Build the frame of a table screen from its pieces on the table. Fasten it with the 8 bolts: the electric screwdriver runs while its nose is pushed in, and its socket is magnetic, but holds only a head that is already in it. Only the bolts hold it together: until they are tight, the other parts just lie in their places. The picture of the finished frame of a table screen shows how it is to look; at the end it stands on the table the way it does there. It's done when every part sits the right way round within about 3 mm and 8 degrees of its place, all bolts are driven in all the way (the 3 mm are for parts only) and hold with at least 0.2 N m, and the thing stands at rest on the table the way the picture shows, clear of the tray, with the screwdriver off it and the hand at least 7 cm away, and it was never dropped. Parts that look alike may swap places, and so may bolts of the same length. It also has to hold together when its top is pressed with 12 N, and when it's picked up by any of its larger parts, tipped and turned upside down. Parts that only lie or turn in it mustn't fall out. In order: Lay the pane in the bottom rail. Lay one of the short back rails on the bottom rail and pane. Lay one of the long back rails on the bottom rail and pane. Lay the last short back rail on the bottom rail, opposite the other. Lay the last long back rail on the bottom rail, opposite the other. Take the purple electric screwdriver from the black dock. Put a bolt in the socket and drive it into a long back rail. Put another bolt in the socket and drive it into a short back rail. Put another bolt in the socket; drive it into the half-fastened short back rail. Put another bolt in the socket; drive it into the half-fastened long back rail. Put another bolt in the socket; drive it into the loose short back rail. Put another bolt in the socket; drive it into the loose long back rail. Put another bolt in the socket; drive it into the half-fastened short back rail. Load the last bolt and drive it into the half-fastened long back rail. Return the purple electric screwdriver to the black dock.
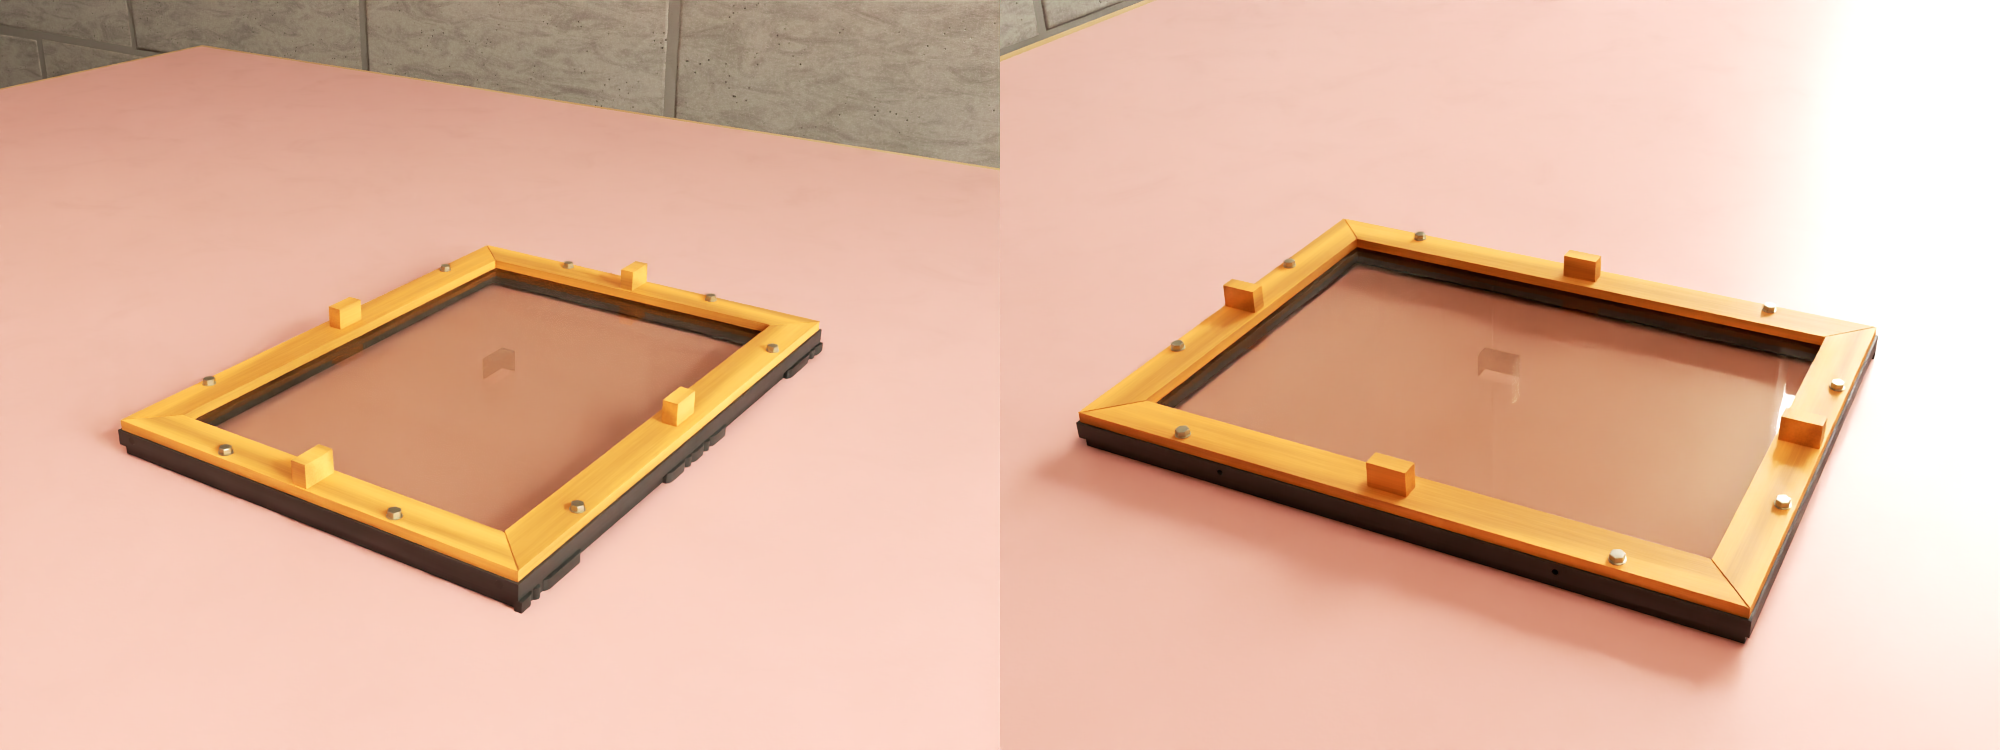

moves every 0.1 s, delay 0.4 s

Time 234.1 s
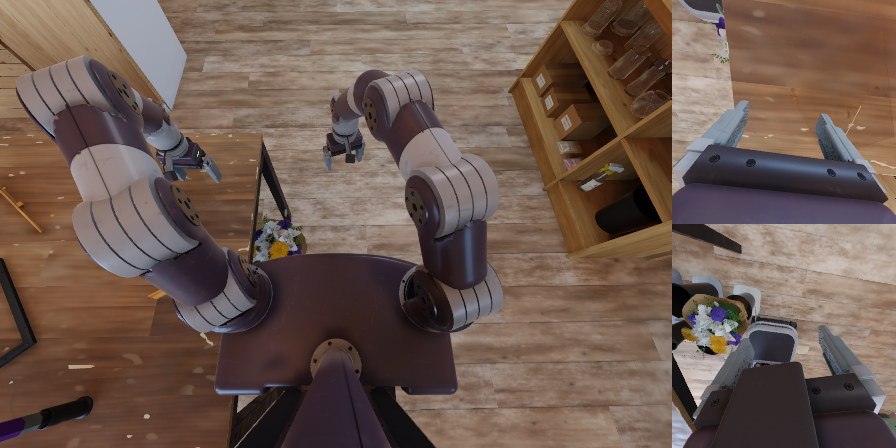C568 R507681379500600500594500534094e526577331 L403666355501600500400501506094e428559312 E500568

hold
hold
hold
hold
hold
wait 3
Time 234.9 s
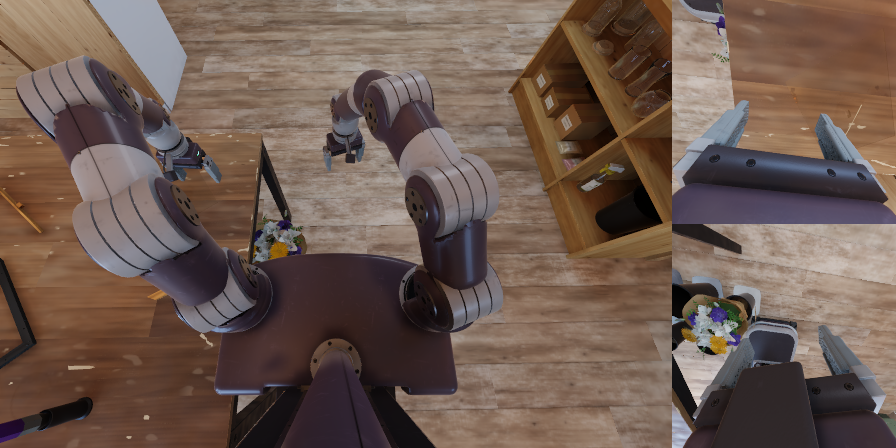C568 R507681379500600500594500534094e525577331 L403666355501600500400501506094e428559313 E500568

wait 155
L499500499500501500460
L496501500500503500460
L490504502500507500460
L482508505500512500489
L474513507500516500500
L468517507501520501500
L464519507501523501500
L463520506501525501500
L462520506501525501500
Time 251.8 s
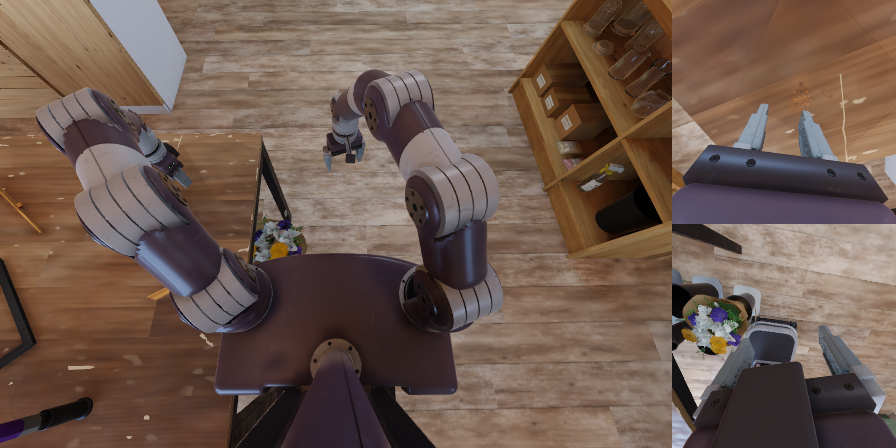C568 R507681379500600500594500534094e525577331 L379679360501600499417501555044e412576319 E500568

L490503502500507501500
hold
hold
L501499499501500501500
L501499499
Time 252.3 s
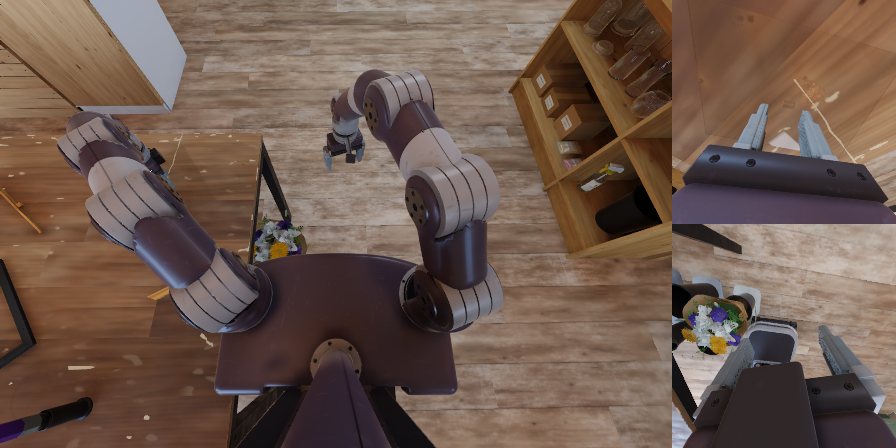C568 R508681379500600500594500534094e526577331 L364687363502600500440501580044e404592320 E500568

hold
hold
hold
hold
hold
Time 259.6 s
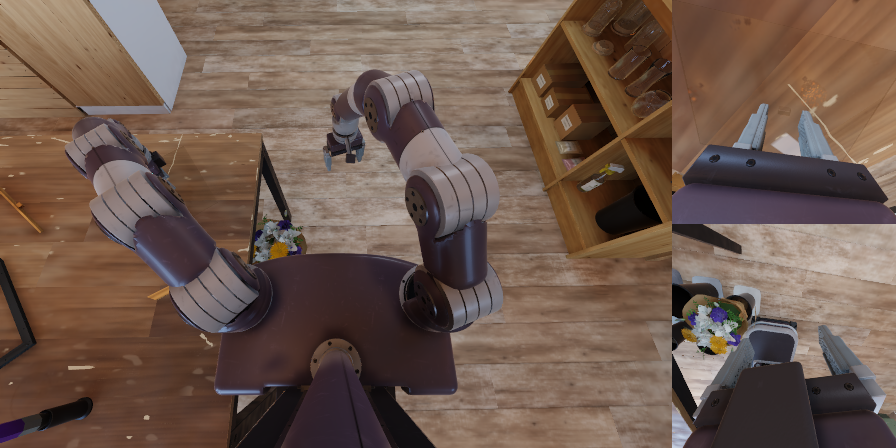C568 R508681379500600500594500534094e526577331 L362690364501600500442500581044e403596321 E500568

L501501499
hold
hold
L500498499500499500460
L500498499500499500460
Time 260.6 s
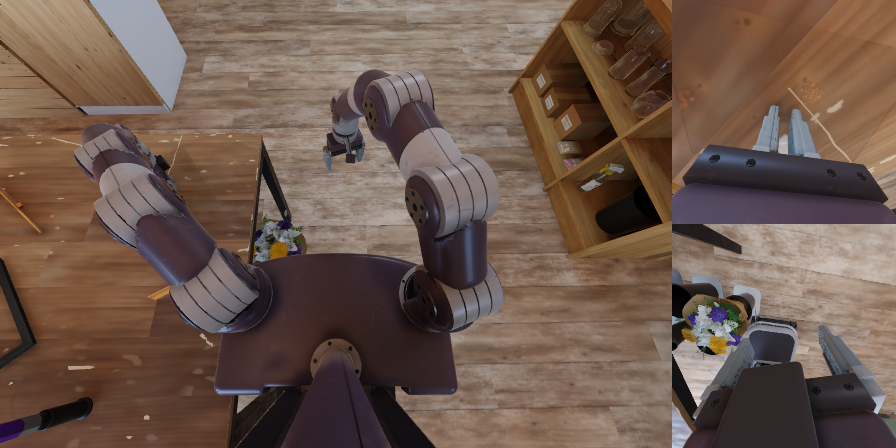C568 R508681379500600500594500534094e526577331 L362695364500600500441500581017e402599322 E500568

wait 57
L501498499
L501495499
L502490499
L503482499
L507476498
L515473497
L524473497
L534475497
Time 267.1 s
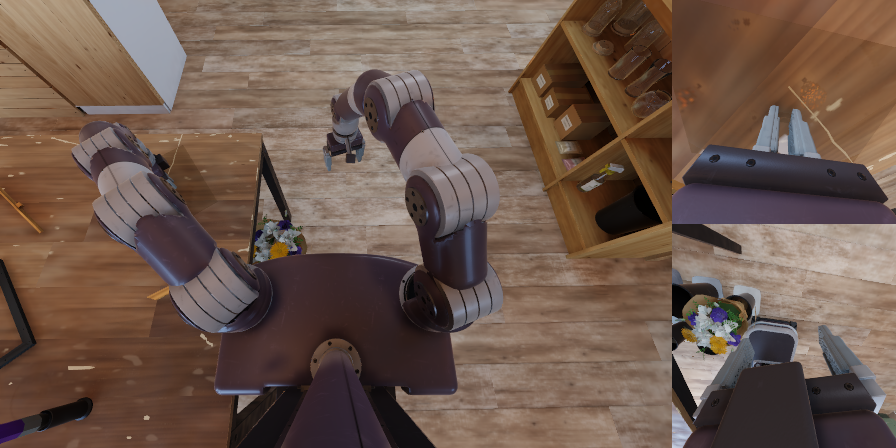C568 R508681379500600500594500534094e526577331 L363693364500600500441500581017e403598321 E500568

L542476497
L546477496
L547477496
L547477495
L546476495
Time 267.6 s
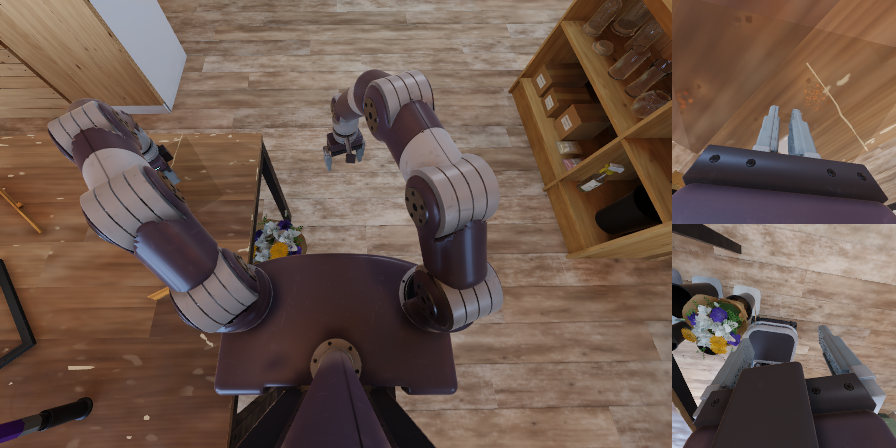C568 R508681379500600500594500534094e526577331 L374681363499600500441500581017e409582320 E500568

L545476496
L544477497
L545478497
L547477496
L547476497
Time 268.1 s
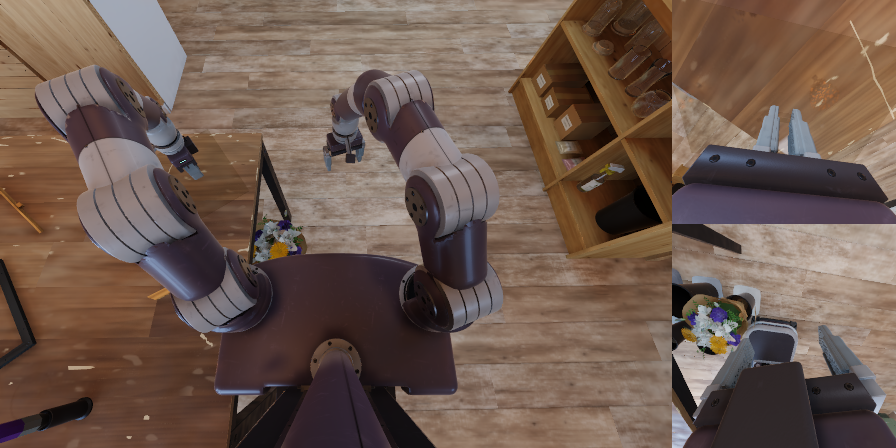C568 R507681379500600500594500534094e525577331 L398669361499600500441500581017e423565317 E500568

L546477498
L546478497
L545479496
L540481497
L533483497
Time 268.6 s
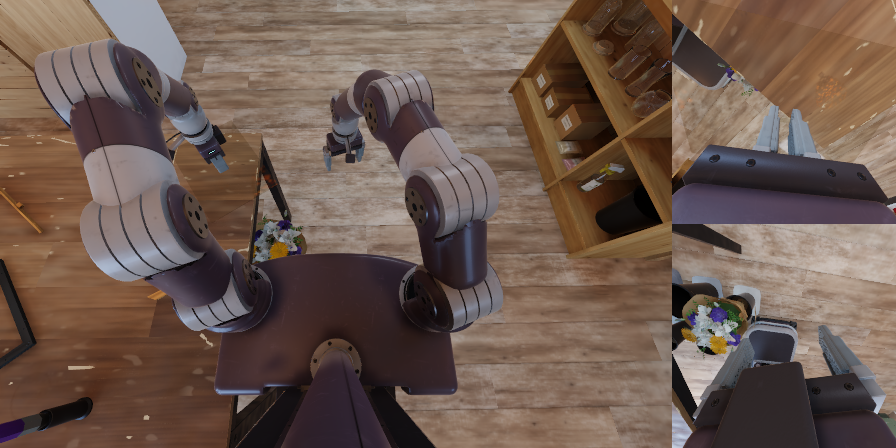C568 R507681379500600500594500534094e525577331 L422658360499600500441500581017e438554313 E500568

L523487498
L514492499
L507496499
hold
hold
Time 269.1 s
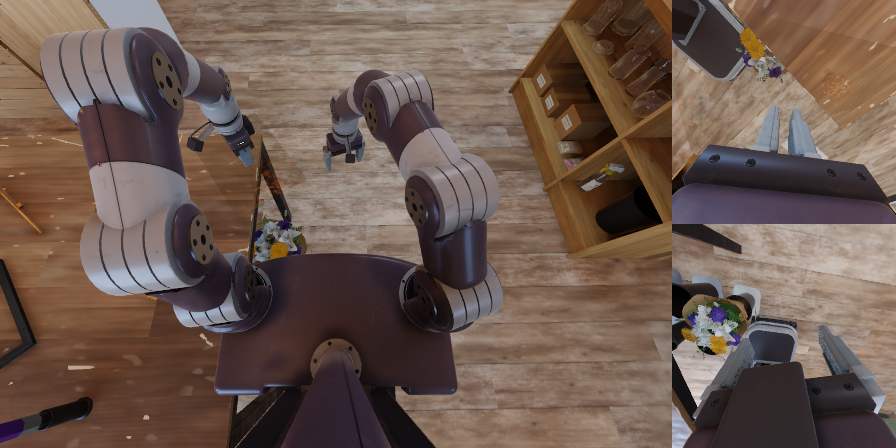C568 R507681379500600500594500534094e525577331 L442649359499600499441500581017e449547307 E500568

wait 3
R501496499 L501495499
R501489499 L501488499e500490502
R501481499 L501480499e500481502
R500475499e499477501 L501474499e500475503
R500472499e500474501 L501470499e500472502
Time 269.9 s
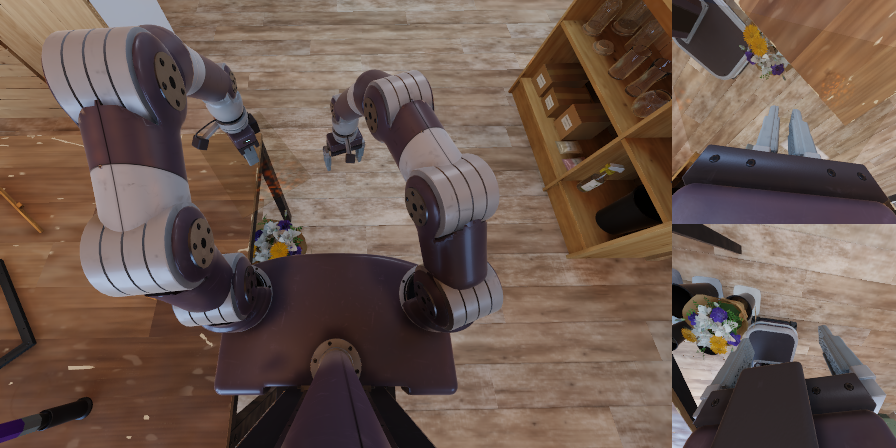C568 R507681379500600500594500534094e525577331 L444648359500600499441501581017e450546306 E500568

R501469499e500470501 L501467499e500469501
R501468498e500469501 L500467499e500469501
R501469499e500471501 L500468499e500470501
R500473499e500475501 L501472499e500474502
R501479499 L501478499e500480501
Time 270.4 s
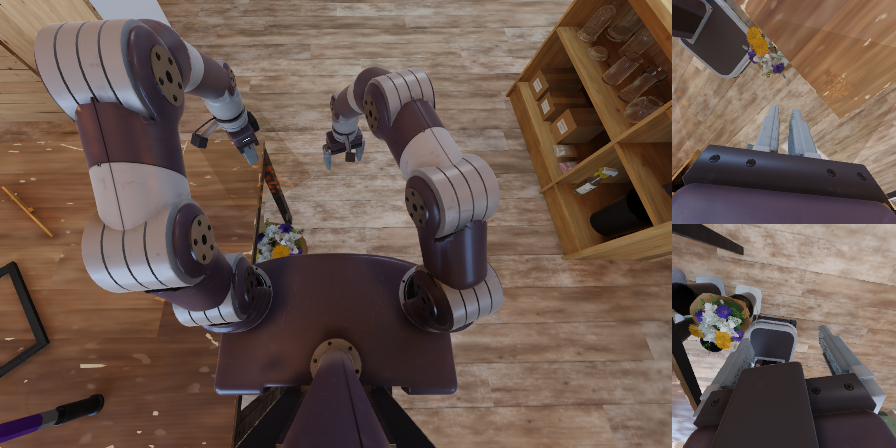C568 R507679379500600500594500534094e525577331 L444646359500600499441500581017e450546306 E500568

R501486499 L501486499
L501493498
hold
hold
hold
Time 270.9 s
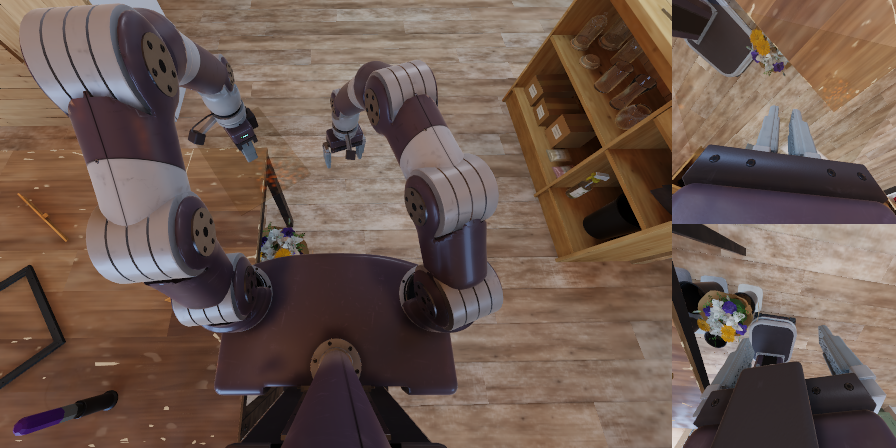C568 R507677379500600500594500534094e525573331 L444644359500600499441501581017e450542306 E500568

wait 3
B499500500
B495500500
B488500500
B480500500
B473500500
B465500500
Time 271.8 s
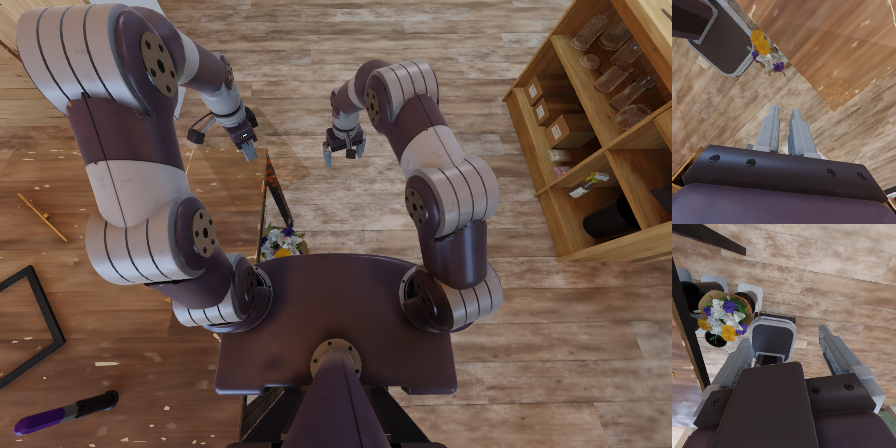C568 R507676379500600500594500534094e525572330 L444643359500600499441501581017e450541305 E500568

B458501500
B452501500
B447500500
B442500500
B438501500
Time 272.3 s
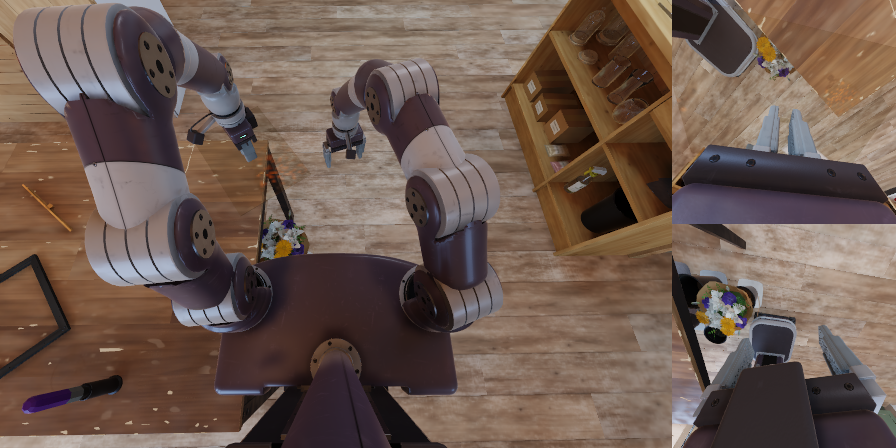C568 R507676378500600500594500534094e525572329 L444643358500600499441501581017e450541304 E500568

B434501501
B430500501
B428500500
B428501500
B427501500
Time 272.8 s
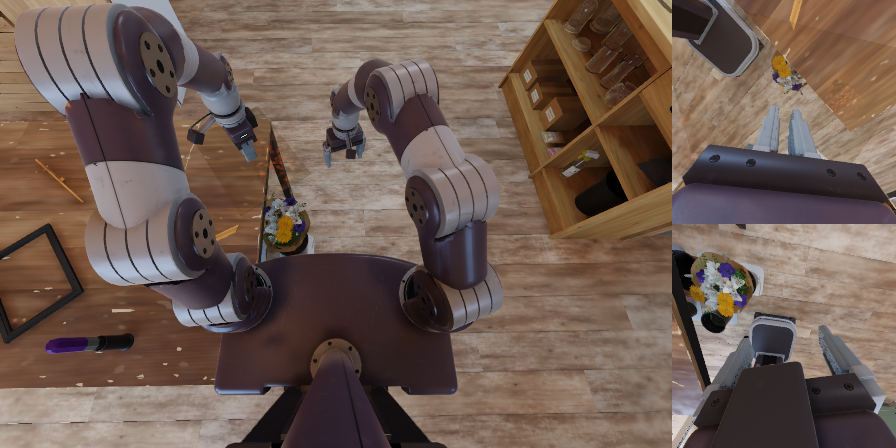C568 R507676379500600500594500534094e525572330 L444643358500600499441501581017e450541305 E500568

B427500500
B429500500
B431501500
L501498500 B434501500
B438500500
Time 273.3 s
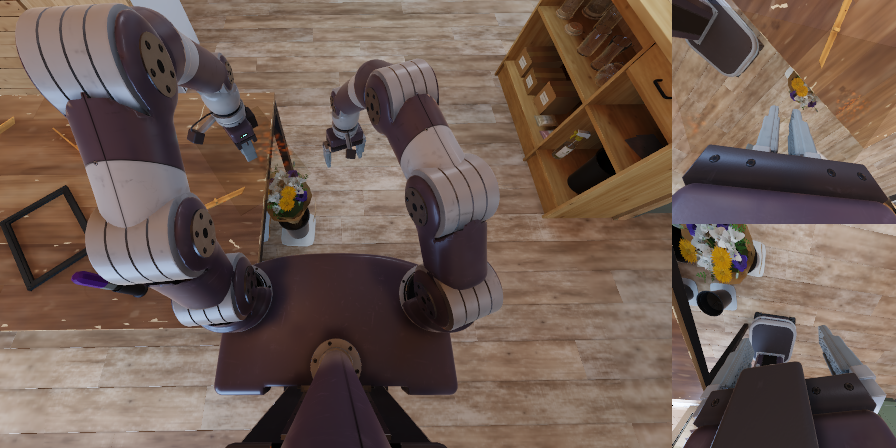C568 R507676379500600500594500534094e525572331 L444643359500600499441501581017e450541306 E500568

B443500501
B447501501
B453501500
B460500500
B467500500
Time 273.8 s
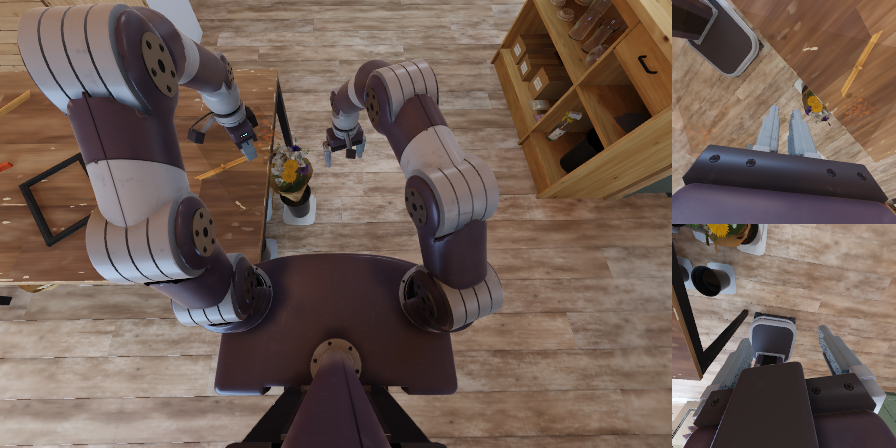C568 R507676380500600500594500534094e526572332 L445643359500600499441501581017e451541307 E500568

B473500500
B481500500
B489500500
B496501500
B499505500
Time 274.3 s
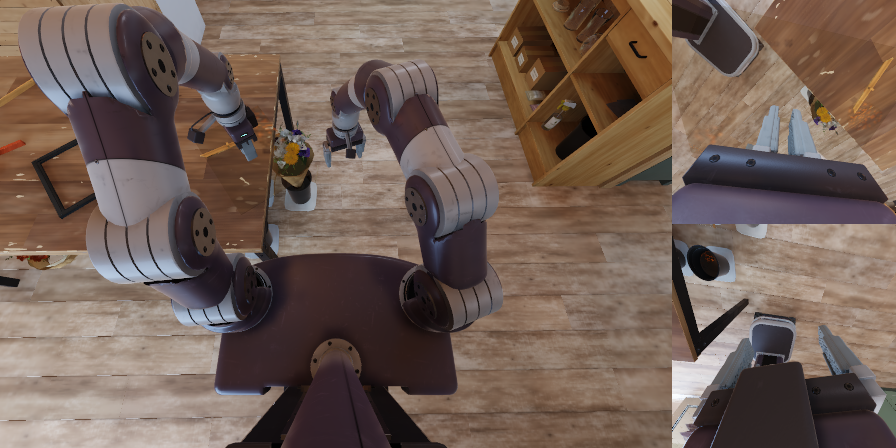C567 R507676380500600500594500534094e525572332 L444643360500600500441500581017e450541307 E500568

B500513500
B500521500
B500529500
B499536500
B499543500
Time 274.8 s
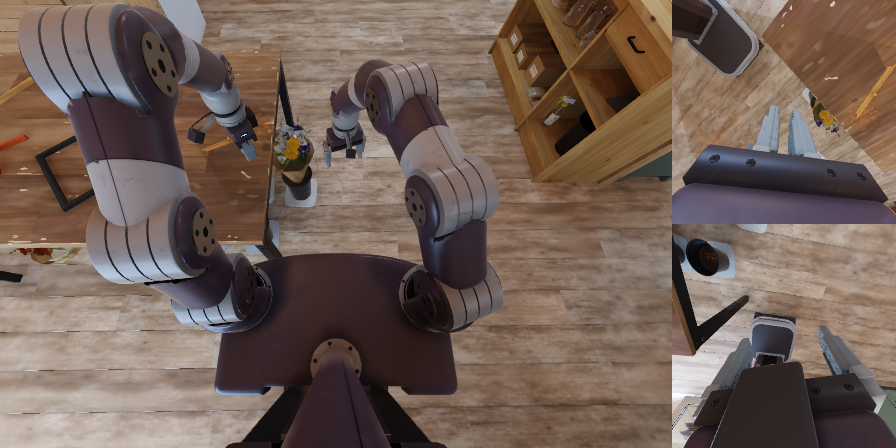C568 R507676379500600500594500534094e525572331 L444643359500600499441500581017e450541306 E500568

B499550500
B499556501
B499560501
B498564500
B498567500
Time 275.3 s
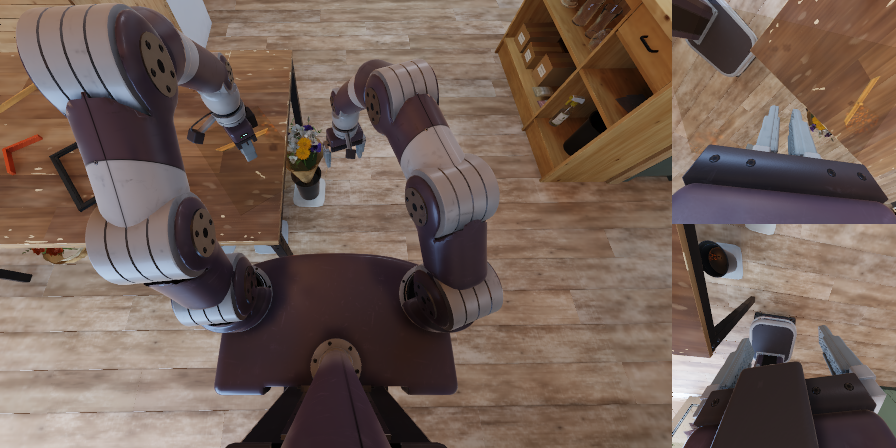C568 R507676379500600500594500534094e525572331 L444643359500600499441500581017e450541306 E500568

B498570501
B499572501
B499572500
B498572500
B498570500
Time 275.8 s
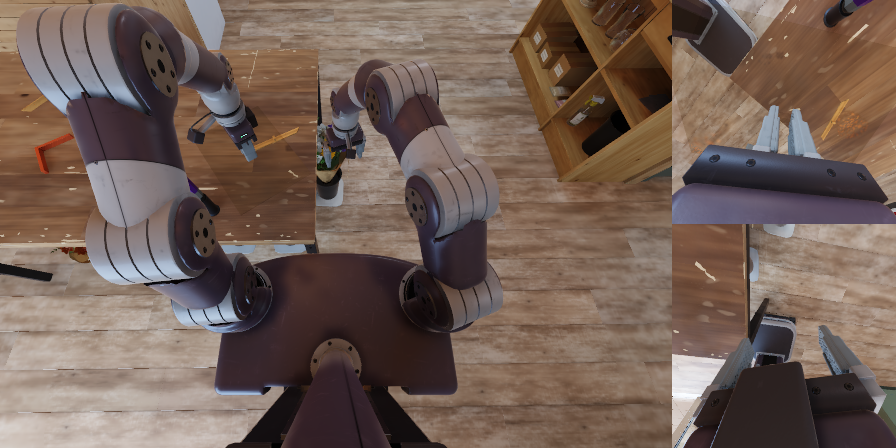C568 R507676379500600500594500534094e525572330 L444643359500600499441501581017e450541306 E500568

B498568501
B499564501
B499560500
B499555500
B499550500
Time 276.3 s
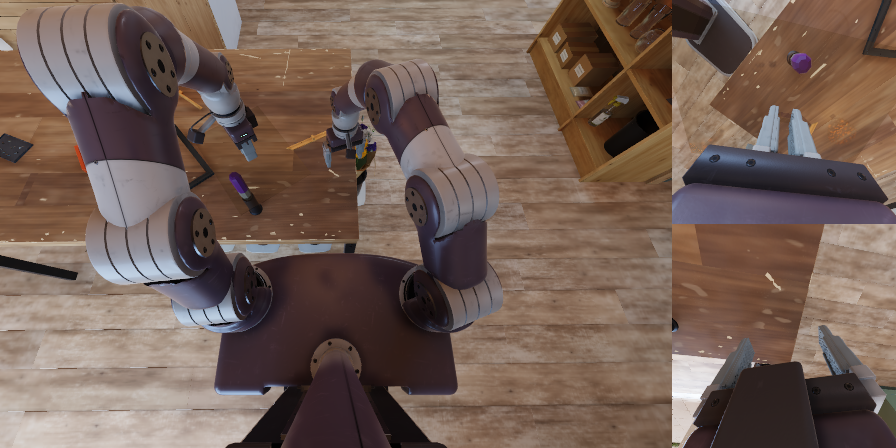C568 R507676379500600500594500534094e526572330 L445643359500600499441501581017e451541306 E500568

B499544500
B499537500
B499529501
B499521501
B499513500
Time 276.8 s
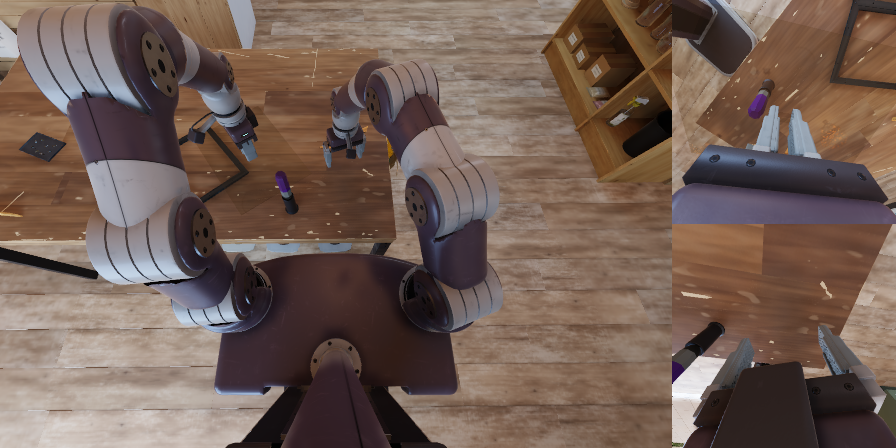C568 R508676379500600500594500534094e526572331 L445643359500600499441501581017e451541306 E500568

B500506499
B505506500
B512513500
B520522500
B528530500
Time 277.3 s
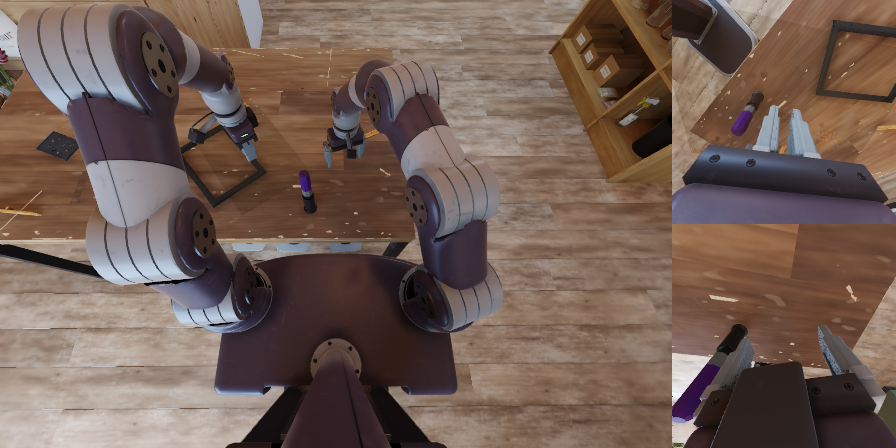C568 R508676379500600500594500534094e527572331 L445643359500600499441501581017e452541306 E500568

B535537500
B540543500
B543547500
B544548500
B544547500
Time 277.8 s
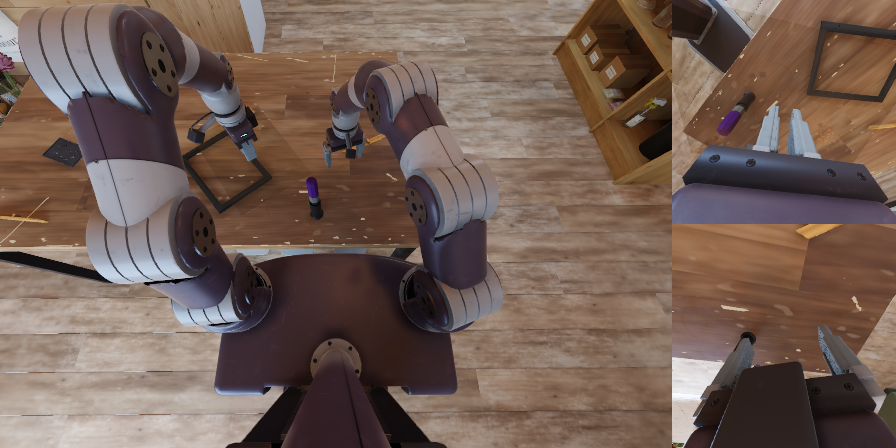C567 R507676380500600500594500534094e524572332 L444643360500600500441500581017e449541307 E500568

B542545500
B538542500
B532536500
B526528500
B518519500
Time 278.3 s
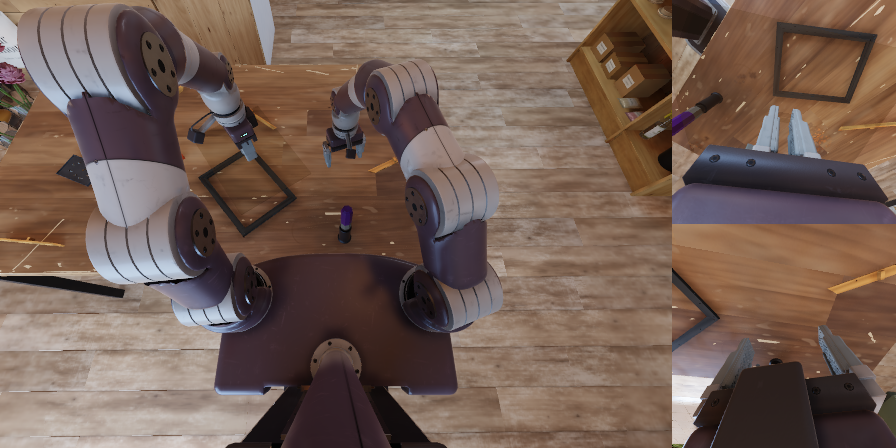C568 R507676379500600500594500534094e526572330 L445643359500600499441501581017e451541306 E500568

B509510500
hold
hold
hold
hold
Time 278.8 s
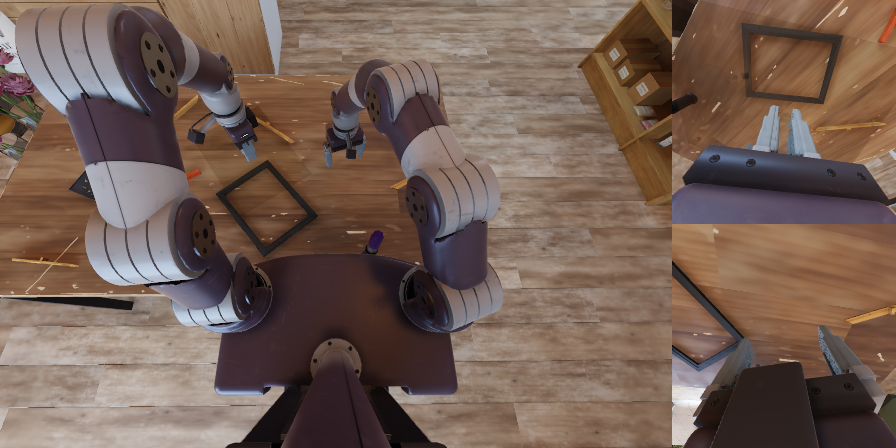C568 R508676378500600500594500534094e527572329 L445644358500600499441501581017e452541304 E500568

hold
hold
hold
hold
hold
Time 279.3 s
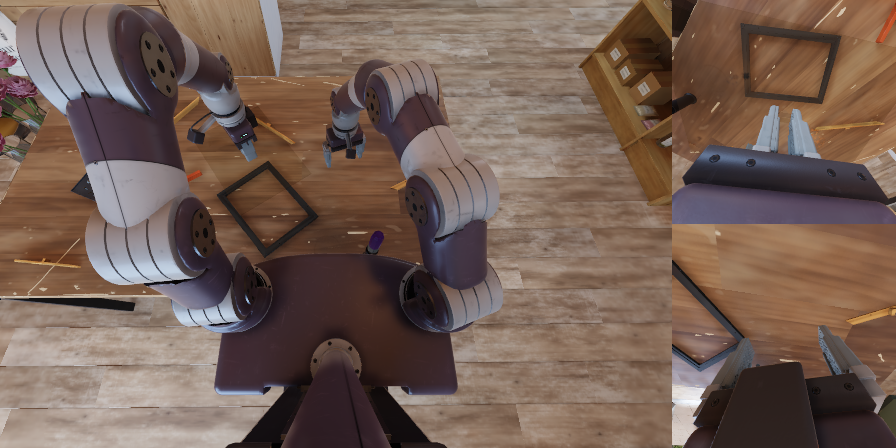C568 R507676379500600500594500534094e525572331 L444643359500600499441500581017e450541306 E500568

hold
hold
hold
hold
hold
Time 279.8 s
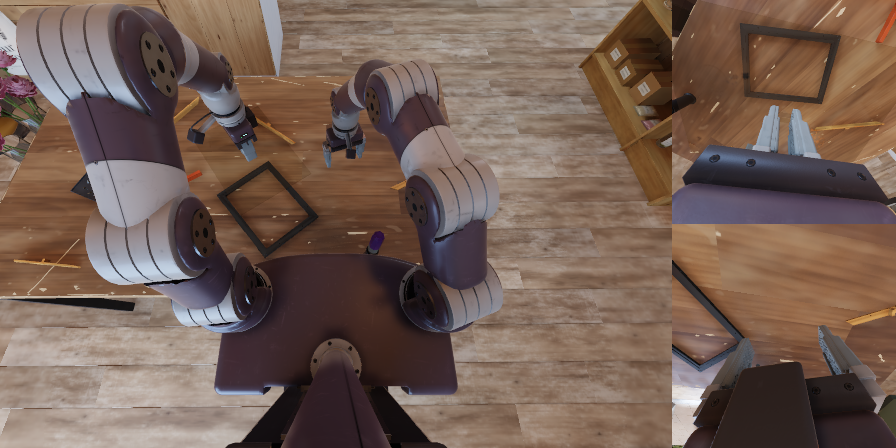C568 R507676379500600500594500534094e525572331 L444643359500600499441500581017e450541306 E500568

hold
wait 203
R500502499
R500507499
R501512499
R501515499
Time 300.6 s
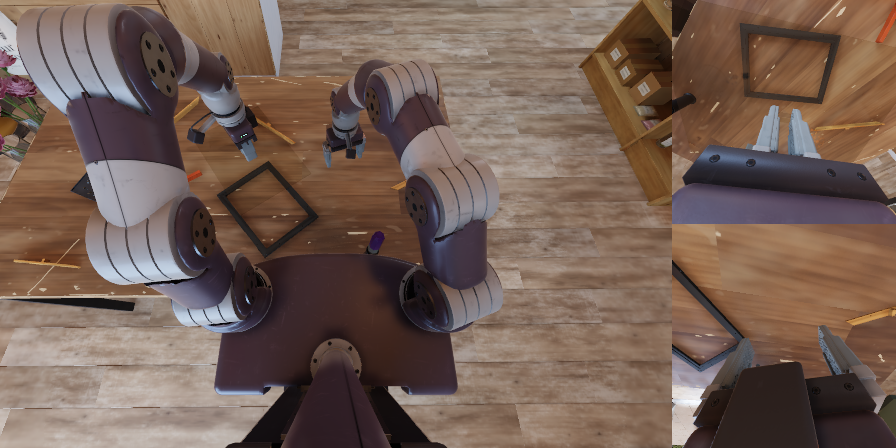C568 R507676379500600500594500534094e525572331 L444643359500600499441501581017e450541306 E500568

R501517499
R501516499
R501512499
R501507499
R501503499
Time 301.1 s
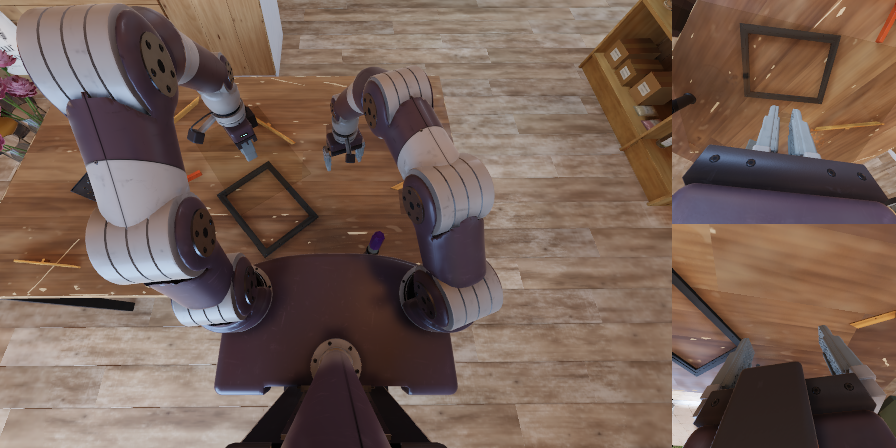C568 R507682379500600500594500534094e525576332 L444643359500600499441501581017e450541306 E500568

hold
hold
hold
hold
hold
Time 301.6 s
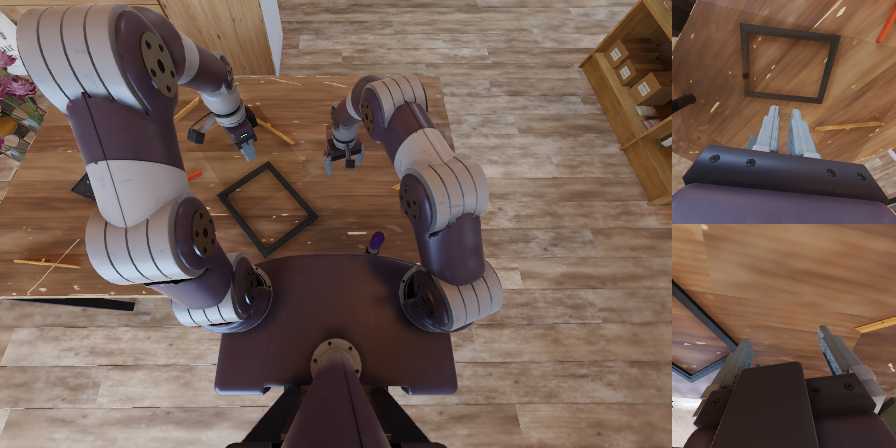C568 R507687379500600500594500534094e524580334 L444643359500600499441501581017e450541306 E500568

L501499499
L501501499
L501504499e500507501
L501506498
L501509498e500513500
R500497499 L500511499e500516500
L500514499e500519500
L501514499e500518500
R501499499e502508495 L501517499e500520501
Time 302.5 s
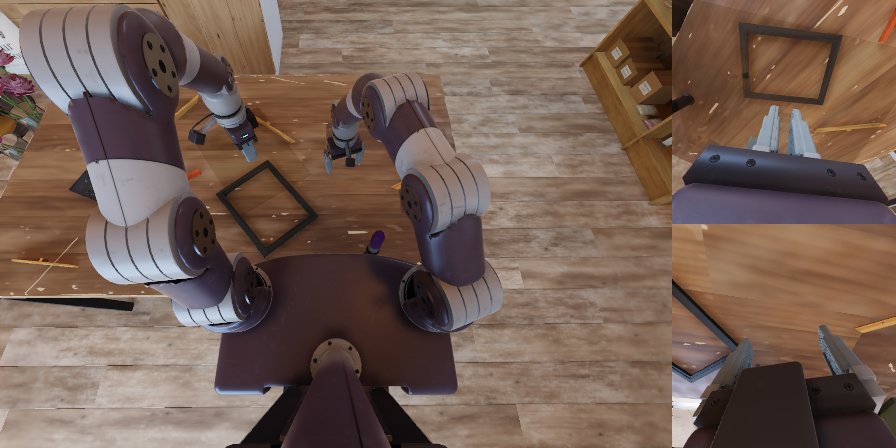C568 R507685379500600500594500534094e524578333 L445644359500600499441501581017e450541306 E500568

Re502509495 L501518499e500521501
Re502509495 L501519499e500522501
Re502510495 L501519499e500522501
Re502511495 L501519499e500522501
Re502510495 L500519498e500522500
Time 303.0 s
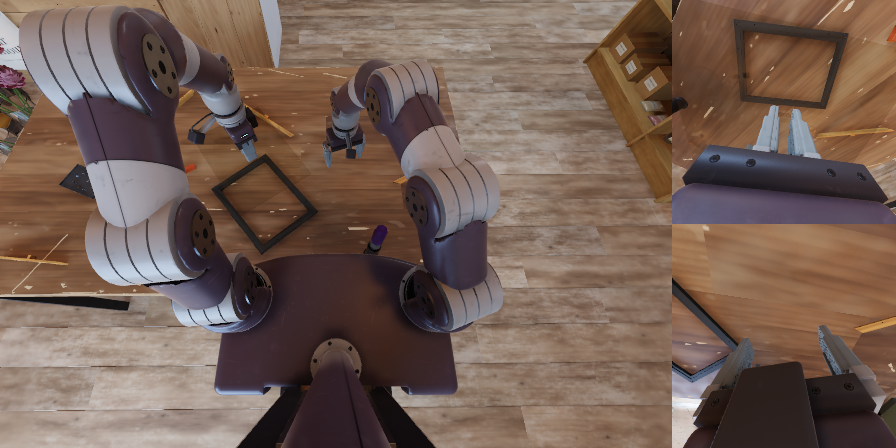C568 R507675379500600500594500534094e525571330 L444644359500600499441501581017e450540306 E500568

Re502510495 L500518499e500521500
Re502510496 L501517499e500519501
R501500499e502510496 L501515499e500517501
L501513498e500515501
L501510498e500513500
